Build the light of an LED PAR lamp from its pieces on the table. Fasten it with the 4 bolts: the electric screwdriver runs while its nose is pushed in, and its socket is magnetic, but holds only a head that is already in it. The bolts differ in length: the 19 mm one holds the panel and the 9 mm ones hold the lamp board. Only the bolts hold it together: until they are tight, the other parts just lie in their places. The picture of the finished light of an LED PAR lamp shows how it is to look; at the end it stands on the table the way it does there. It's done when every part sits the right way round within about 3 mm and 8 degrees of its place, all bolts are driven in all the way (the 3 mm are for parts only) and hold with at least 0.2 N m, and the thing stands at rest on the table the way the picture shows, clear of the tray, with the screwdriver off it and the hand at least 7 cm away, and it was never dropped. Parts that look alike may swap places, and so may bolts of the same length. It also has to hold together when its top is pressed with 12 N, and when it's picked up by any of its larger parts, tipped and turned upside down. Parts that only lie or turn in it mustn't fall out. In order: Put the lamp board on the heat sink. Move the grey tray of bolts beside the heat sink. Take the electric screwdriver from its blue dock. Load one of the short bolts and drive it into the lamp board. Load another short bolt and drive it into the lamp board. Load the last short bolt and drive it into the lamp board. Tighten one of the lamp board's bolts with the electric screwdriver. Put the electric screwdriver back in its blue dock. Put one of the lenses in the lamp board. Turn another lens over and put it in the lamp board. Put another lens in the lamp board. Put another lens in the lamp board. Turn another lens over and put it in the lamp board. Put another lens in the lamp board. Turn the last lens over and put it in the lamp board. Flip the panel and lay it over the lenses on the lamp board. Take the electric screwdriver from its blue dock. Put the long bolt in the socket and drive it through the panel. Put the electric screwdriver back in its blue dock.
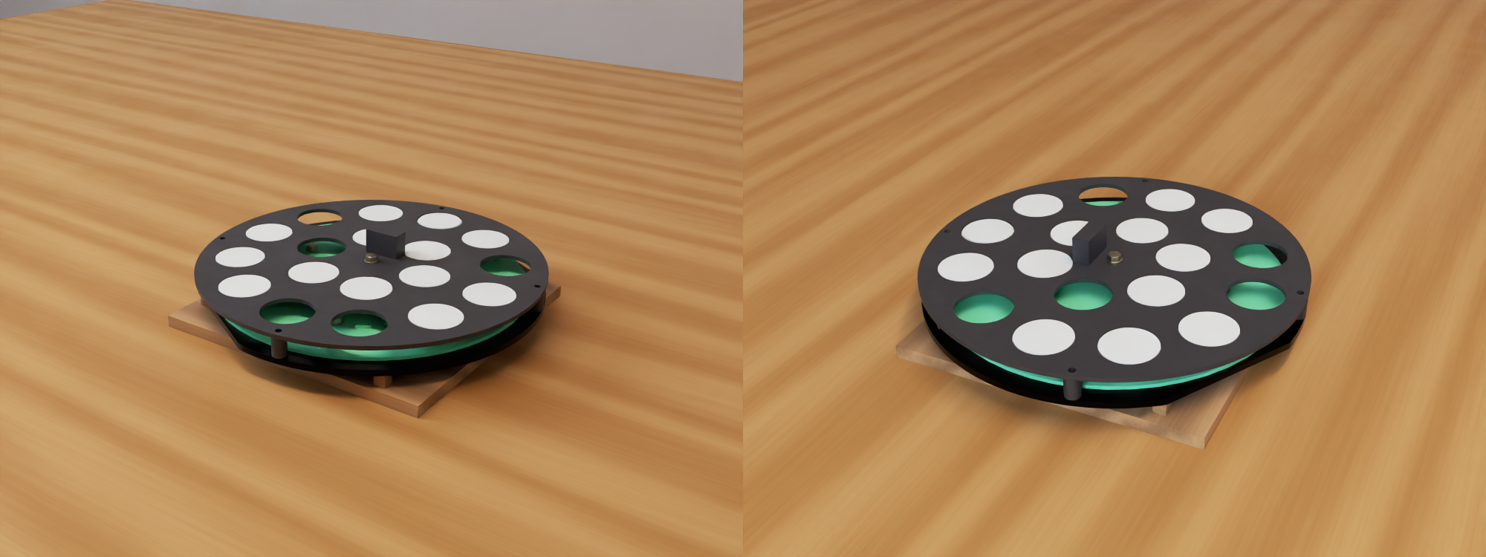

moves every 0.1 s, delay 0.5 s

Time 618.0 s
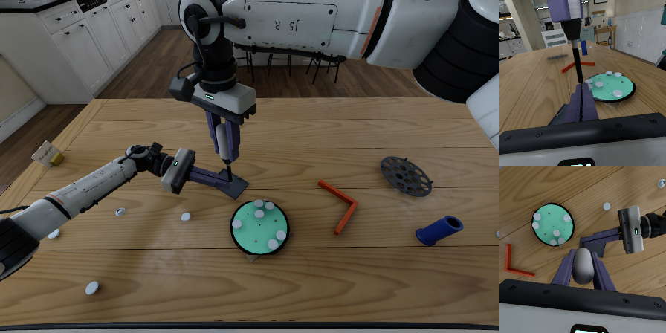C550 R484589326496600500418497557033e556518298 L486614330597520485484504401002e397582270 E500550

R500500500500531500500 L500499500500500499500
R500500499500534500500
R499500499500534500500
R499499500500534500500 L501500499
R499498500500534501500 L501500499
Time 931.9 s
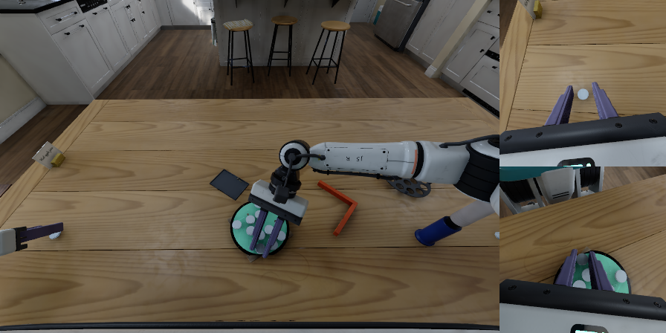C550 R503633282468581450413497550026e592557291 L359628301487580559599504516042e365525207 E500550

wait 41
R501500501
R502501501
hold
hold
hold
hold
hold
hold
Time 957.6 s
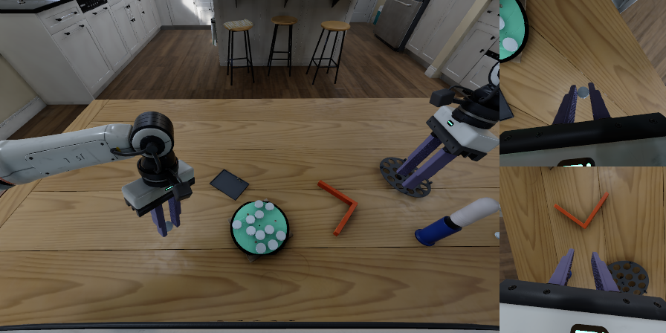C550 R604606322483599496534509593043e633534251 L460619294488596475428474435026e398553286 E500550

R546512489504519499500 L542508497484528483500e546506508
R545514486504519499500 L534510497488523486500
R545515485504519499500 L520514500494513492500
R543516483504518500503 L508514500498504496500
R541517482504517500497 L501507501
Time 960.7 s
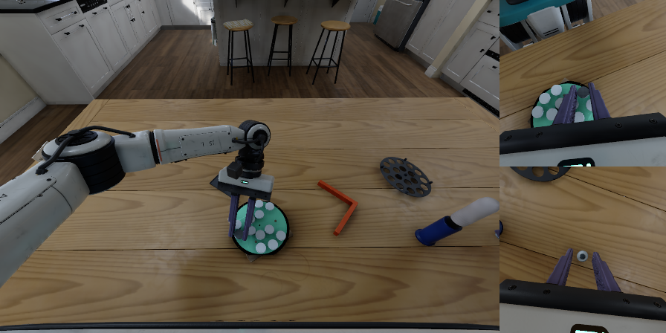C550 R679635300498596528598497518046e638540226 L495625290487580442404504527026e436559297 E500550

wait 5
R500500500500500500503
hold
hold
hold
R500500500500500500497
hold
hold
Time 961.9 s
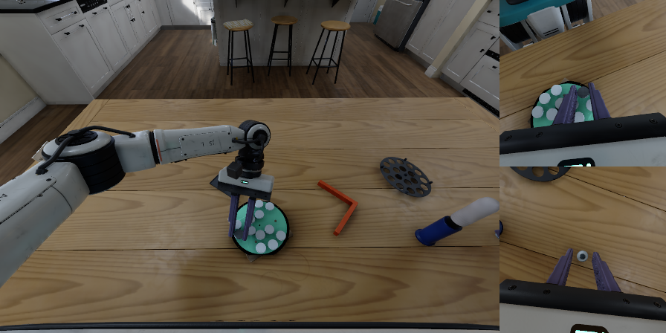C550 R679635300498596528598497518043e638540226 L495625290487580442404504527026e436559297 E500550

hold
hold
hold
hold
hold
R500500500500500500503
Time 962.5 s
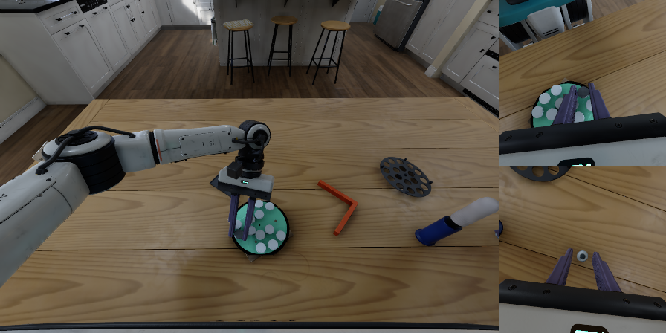C550 R679635300498596528598497518043e638540226 L495625290487580442404504527026e436559297 E500550

hold
hold
R500500500500500500497
hold
hold
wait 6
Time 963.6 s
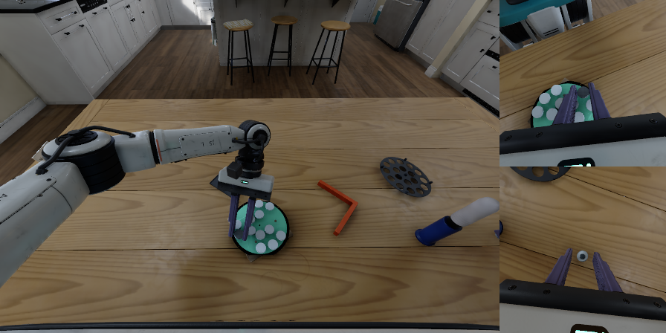C550 R679635300498596528598497518043e638540226 L495625290487580442404504527026e436559297 E500550

R500500500500500500503
hold
hold
hold
R500500500500500500497
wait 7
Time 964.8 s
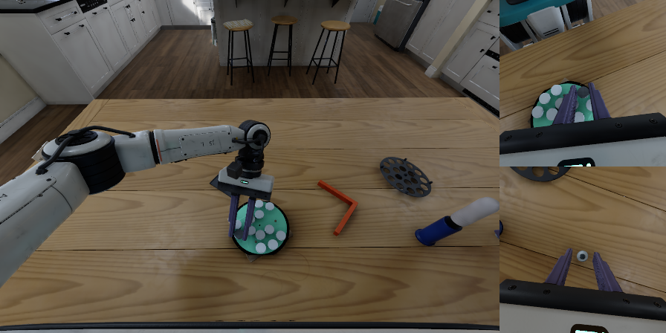C550 R679635300498596528598497518045e638540226 L495625290487580442404504527026e436559297 E500550

R500500500500500500503
hold
hold
hold
R500500500500500500497
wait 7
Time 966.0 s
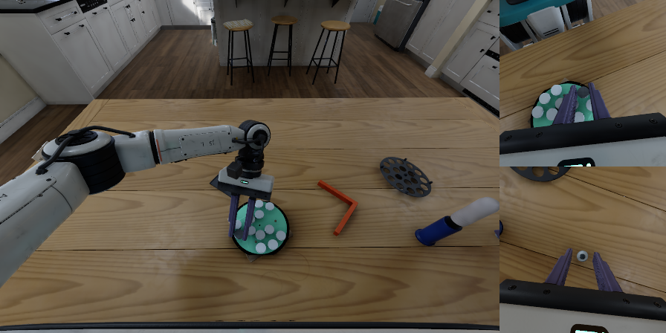C550 R679635300498596528598497518046e638540226 L495625290487580442404504527026e436559297 E500550

hold
R500500500500500500503
hold
hold
hold
R500500500500500500503
R500500500500500500497
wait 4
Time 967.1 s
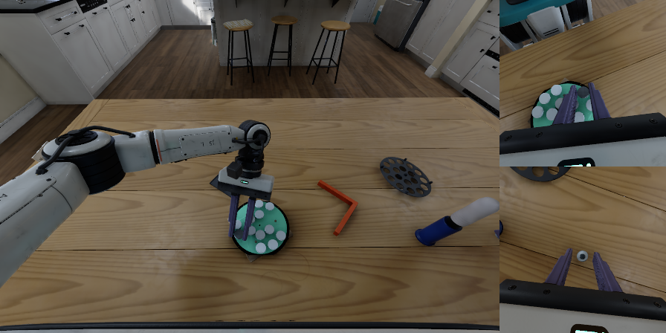C550 R679635300498596528598497518046e638540226 L495625290487580442404504527026e436559297 E500550

hold
hold
hold
R500500500500500500503
hold
hold
hold
R500500500500500500497
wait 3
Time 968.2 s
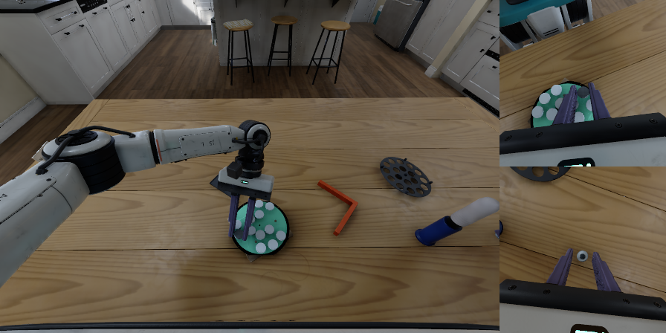C550 R679635300498596528598497518046e638540226 L495625290487580442404504527026e436559297 E500550

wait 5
R500500500500500500503
hold
hold
hold
R500500500500500500497
hold
hold
hold
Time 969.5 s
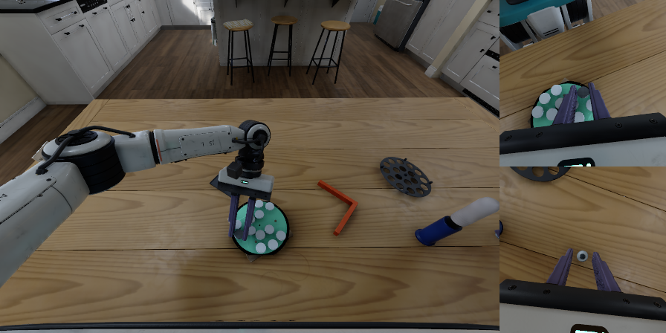C550 R679635300498596528598497518046e638540226 L495625290487580442404504527026e436559297 E500550

hold
hold
hold
R500500500500500500503
hold
hold
R500500500500500500497
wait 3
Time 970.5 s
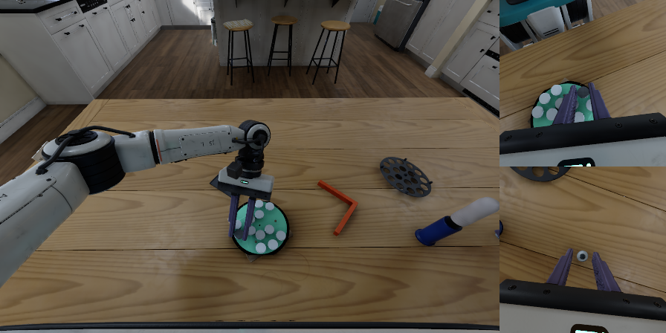C550 R679635300498596528598497518044e638540226 L495625290487580442404504527026e436559297 E500550

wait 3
R500500500500500500503
hold
hold
R500500500500500500497
hold
hold
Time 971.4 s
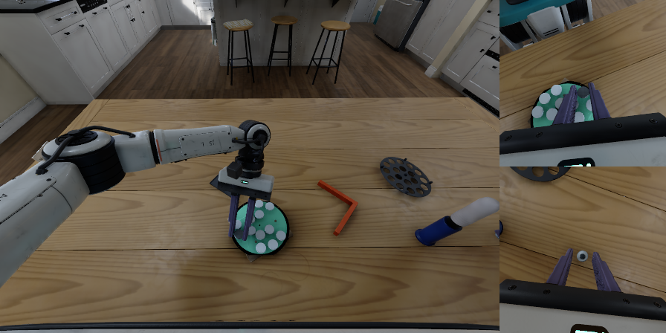C550 R679635300498596528598497518043e638540226 L495625290487580442404504527026e436559297 E500550

hold
hold
hold
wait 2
R500500500500500500503
hold
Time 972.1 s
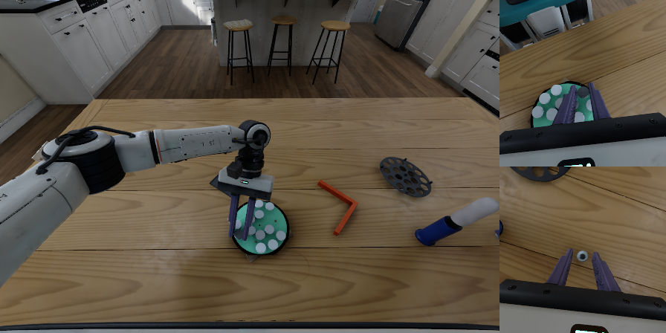C550 R679635300498596528598497518043e638540226 L495625290487580442404504527026e436559297 E500550

hold
R500500500500500500497
hold
hold
hold
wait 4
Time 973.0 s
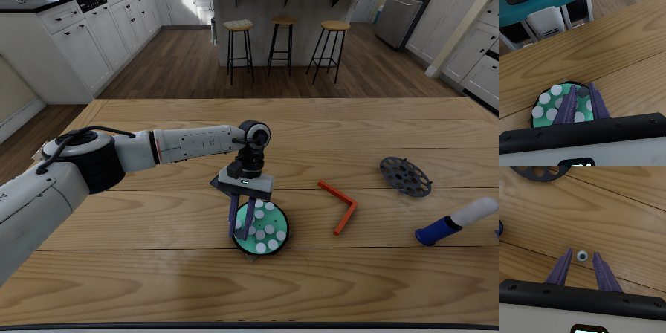C550 R679635300498596528598497518043e638540226 L495625290487580442404504527026e436559297 E500550

R500500500500500500503
hold
hold
hold
R500500500500500500503
R500500500500500500503
R500500500500500500503
R500500500500500500497
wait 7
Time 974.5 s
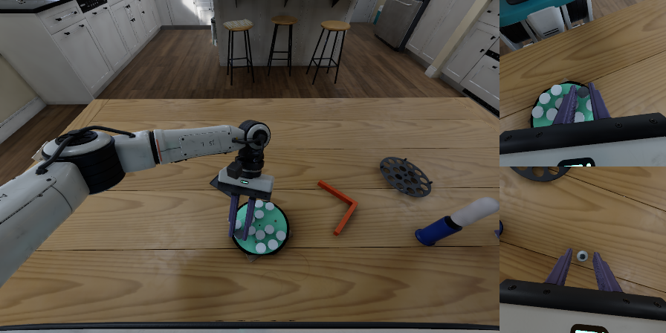C550 R679635300498596528598497518046e638540226 L495625290487580442404504527026e436559297 E500550

R500500500500500500503
hold
hold
hold
R500500500500500500497
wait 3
L501502500
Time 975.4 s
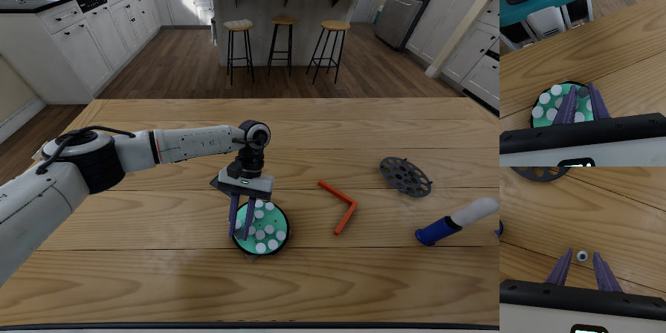C550 R679635300498596528598497518046e638540226 L495625290487580442404504527026e436559297 E500550

L502504500
L501504499
R500500500500500500503 L500503500
L500503500
L500503500
L500502500
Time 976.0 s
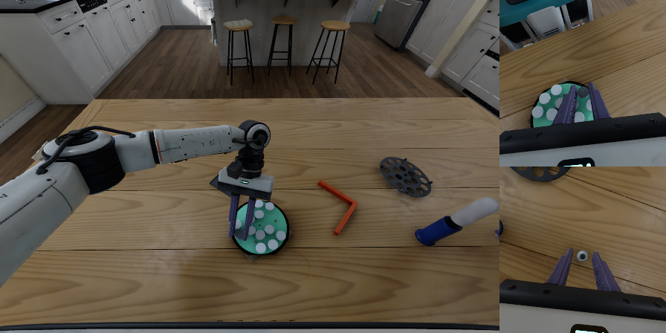C550 R679635300498596528598497518043e638540226 L495626290487580442404504527026e437560297 E500550

R500500500500500500503 L500502500
R500500500500500500497 L501503500
hold
L500500500
hold
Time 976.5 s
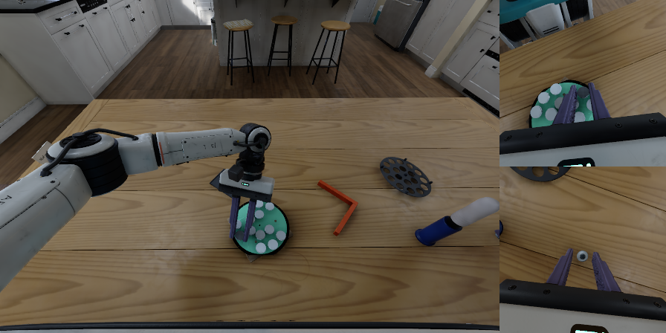C550 R679635300498596528598497518046e638540226 L495628290487580442404504526026e437561297 E500550

hold
hold
hold
R500500500500500500503
hold
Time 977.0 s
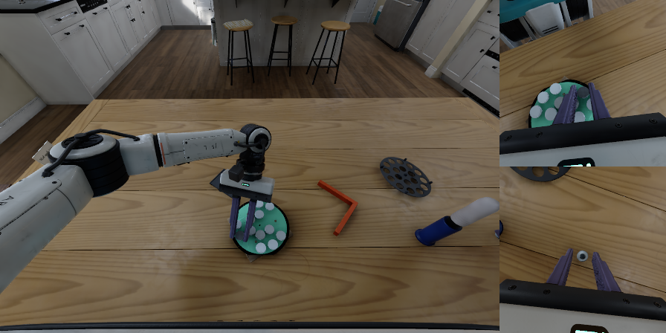C550 R679635300498596528598497518043e638540226 L495628290487580442404504527026e437561297 E500550

hold
R500500500500500500497
hold
hold
hold
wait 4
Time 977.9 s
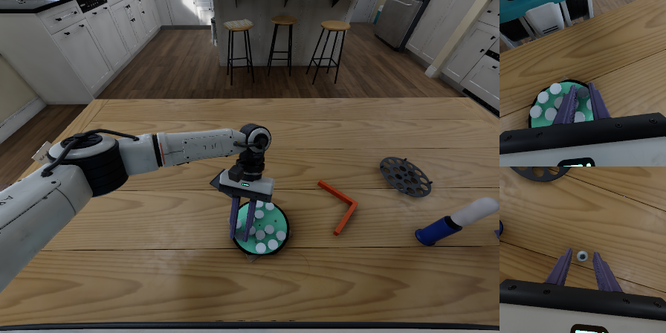C550 R679635300498596528598497518046e638540226 L495628290487580442404504527026e437561297 E500550

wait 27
L500500499
hold
hold
hold
hold
hold
hold
L500500499
hold
hold
hold
hold
hold
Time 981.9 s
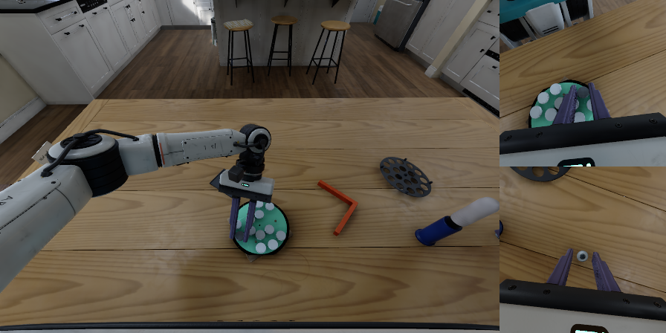C550 R679635300498596528598497518043e638540226 L495628290487580442404504527026e437561297 E500550

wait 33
L499501501
hold
hold
hold
hold
hold
hold
hold
hold
hold
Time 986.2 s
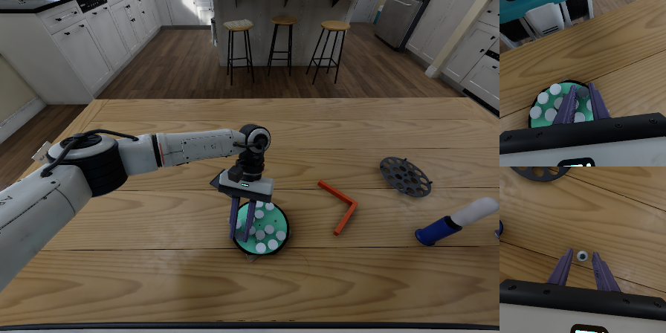C550 R679635300498596528598497518043e638540226 L495628290487580441404504527026e437561297 E500550

hold
hold
hold
hold
hold
hold
hold
hold
hold
hold
hold
hold
hold
hold
hold
hold
hold
hold
hold
hold
hold
hold
hold
hold
hold
hold
hold
hold
L500501500500501500506
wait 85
R500500500500500500497
R500501501
R500502502
R500503502
R501503501500500500497
R501503501
R500504501500500500497
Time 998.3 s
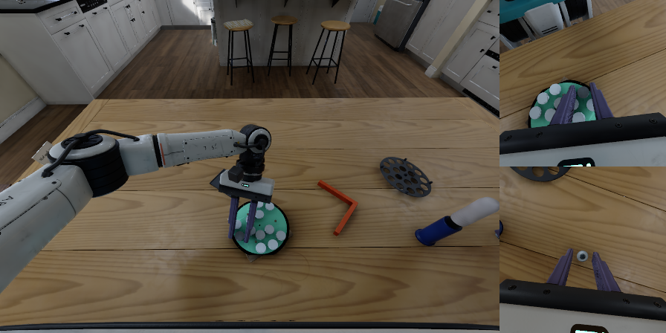C550 R679635301498596528598497518043e638540226 L495628290487580442404504527032e437561297 E500550

R499506500
R500506500
R500504500
R500503500
R500503499
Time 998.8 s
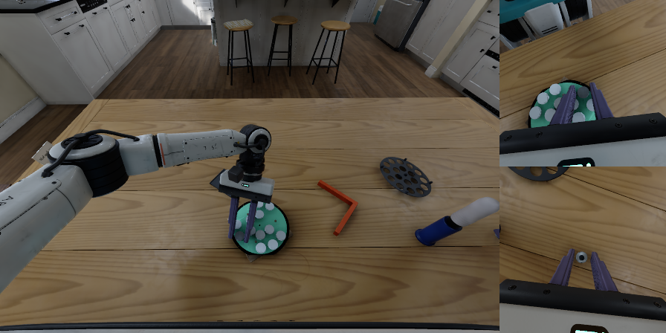C550 R679637301498596528598497518034e638540228 L495628290487580442404504527032e437561297 E500550

R500503499500500500503
R500503500
hold
R500501500
R500501500500500500503
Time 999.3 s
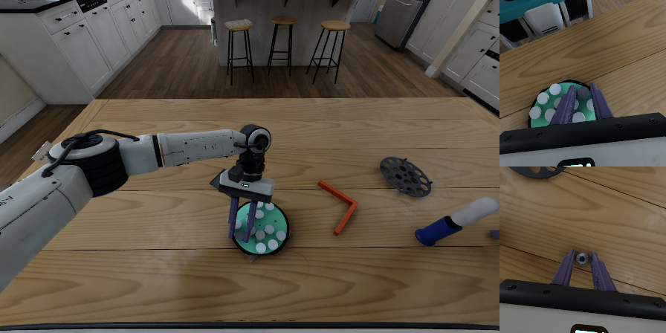C550 R679639301498596528598497518034e638540229 L495628290487580442404504527032e437561297 E500550

R500501500500500500497
hold
hold
hold
hold
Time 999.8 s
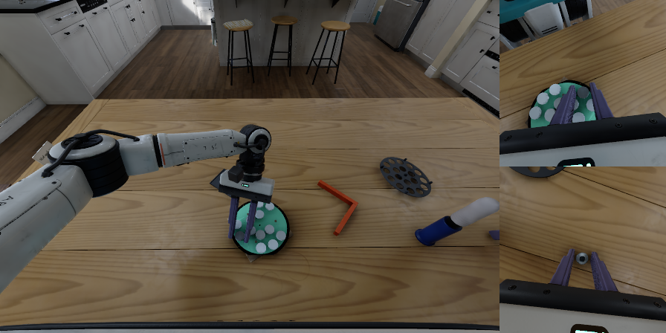C550 R679639301498596528598497518037e638540229 L495628290487580442404504527032e437561297 E500550

hold
R500501500500500500503 L500499500
L500493500
R500501500500500500497 L500487501
L500482502
L500479502e497485504
R500501500500500500497 L500481500
R500501500500500500497 L500487499e499486503
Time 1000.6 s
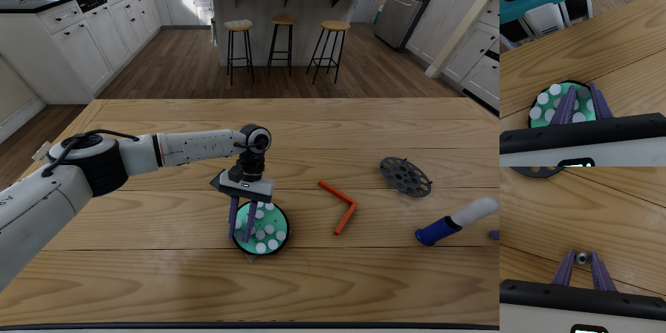C550 R679639301498596528598497518034e638540229 L495627290487580442404504527032e437560297 E500550

L500493499
R500501500500500500497
R500501500500500500497
hold
hold
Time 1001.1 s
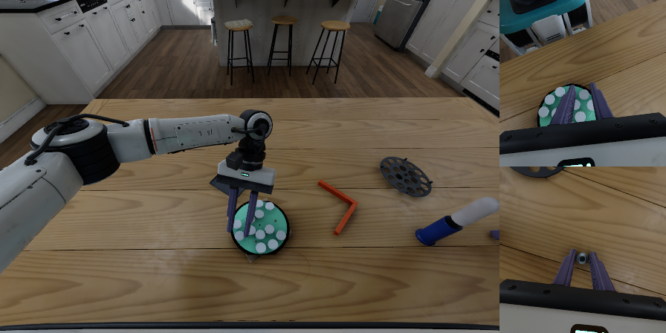C550 R679639301498596528598497518033e638540229 L495617290487580442404504527032e436553299 E500550

hold
R500501500500500500497
hold
hold
hold
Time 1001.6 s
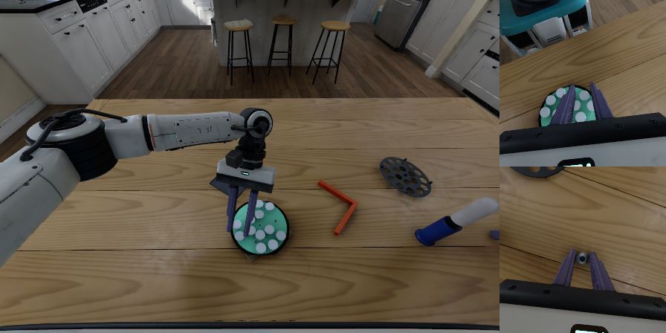C550 R679639301498596528598497518026e638540229 L495617290487580442404504527032e436553299 E500550

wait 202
R500501500500500500497
hold
hold
hold
R500496501 L501500501500496501500
R500486502 L504499503501488503500
R494476507500500502500 L506498505502479505500
R483472514500501506500 L509496507502471507500
R474474520499502510500 L511496509500465509500
R467476526499502513500 L511497510498462510500
R462477528499502513500 L511497510497462510505
R459477525498502513500 L511496510495462510500
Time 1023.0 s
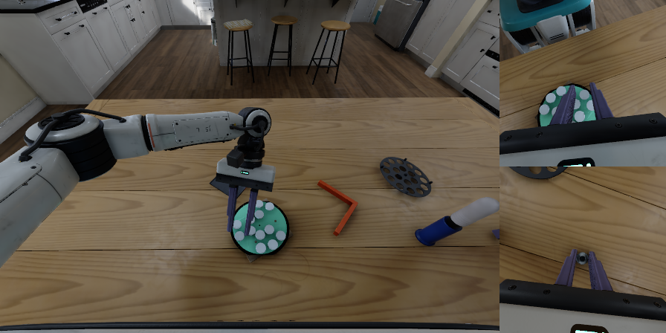C550 R679635302498596528598497518026e638540227 L497617291491580441401501515032e433553299 E500550

R458478523498502513500 L510495511493462510500
R458479524498502514500 L510495511491463510500e486498498
R458480523498503514500e497498517 L510496511489463509503
R458480521498503513500 L511496511488463509500
R456481519497502512500 L510496510486464509500
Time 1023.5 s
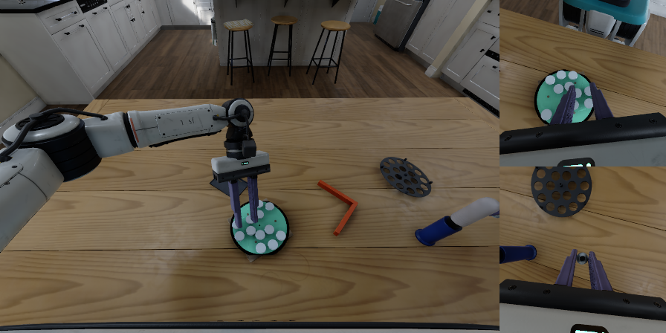C550 R662622314480594526597517515026e637539234 L504616299517580442415482451032e427553298 E500550

R454484519496502512500 L509496510484465509500
R453483519497503512500 L510495512482466508500
R453484516497503511500 L510495512481466507500
R453484514496503511500 L510495511479467507500
R452485514496503510500 L510495511477468506500
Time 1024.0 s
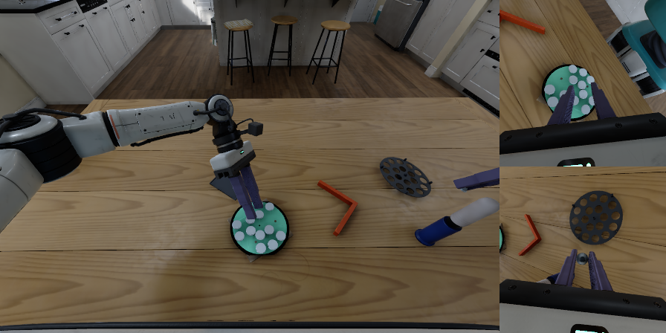C550 R638611326458588524591541509026e636539242 L509615308542575448471457415037e420553296 E500550

R452486514496503510500e497497510 L511495512476469506500
R451486513496502509500 L510494512475471505500
R451487511496503509500 L510494512473472504505
R450490510496503508500 L510495512471473504500
R450491509496503508500 L510494512471474504503
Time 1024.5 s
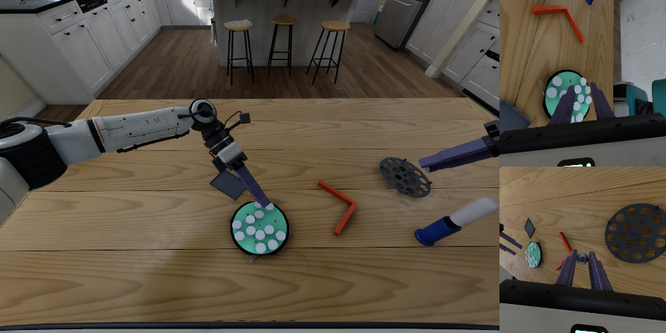C550 R612602335442579521580559500026e634539248 L511614316563565456530428438035e414555294 E500550

R450493506495503507500e496498510 L509493512470475502500
R450494504495503506500 L509493512468476501500
R449495503495503506500 L509493513467478500500
R449497500495503506500 L509493513467480500500
R449498498495503505500 L509493513466481499500
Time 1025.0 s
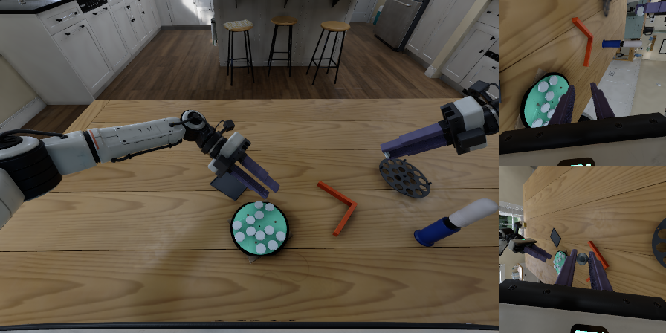C550 R585597341431570518570571491026e632540253 L514614321579551465555417504037e411559292 E500550

R452500496496503503500e495498510 L508493512465482498500
R457502495496503503500 L508493513464484496500
R465504496 L508493513464485495505
R475508497499501501500 L509493511464487495500e500511499
R485507498e497501505 L509493509466489494500
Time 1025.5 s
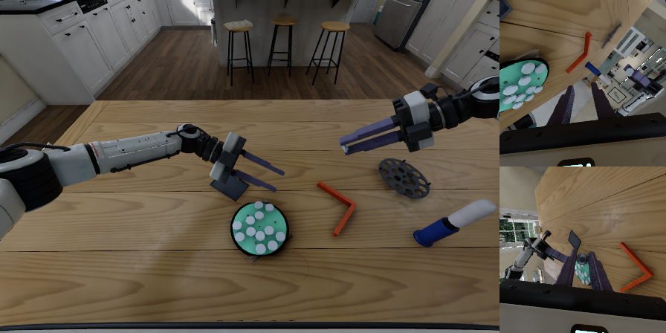C550 R556595342424564515561577479026e629540259 L518612325591533475541443571038e410564290 E500550

R494503499 L510492508472492494500e504508499
Re499496501 L512491507482495496505
L515492506492498499497e508502504
R500499501e500498501 L514490505
L507497501500500500500
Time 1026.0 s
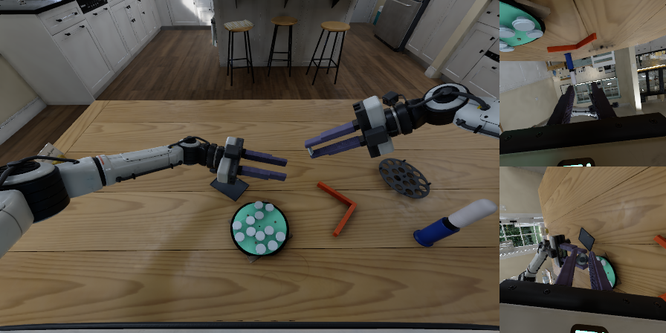C550 R537596340423562515557577473026e626539264 L523606328598513486514503599038e412568288 E500550

L501497501
R500501499
hold
hold
hold
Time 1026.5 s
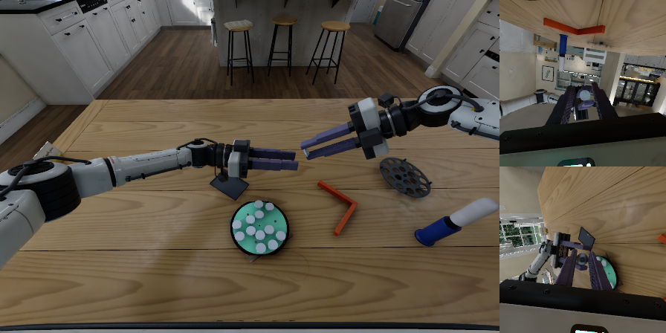C550 R536596340423562515557578473026e626539264 L530601330599505490508525597040e415568290 E500550

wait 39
L502498500500501501503
L507494502501503503500
L511492503502503503497
L511492502501502502500
L508495501500501501497
L504497500
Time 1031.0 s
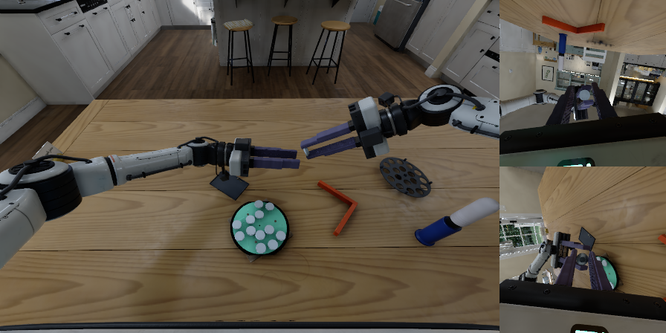C550 R536596340423562515557578474026e626539264 L531601330599505490508525597040e416568290 E500550

hold
hold
L500500501500500500497
L500500500500500500497
hold
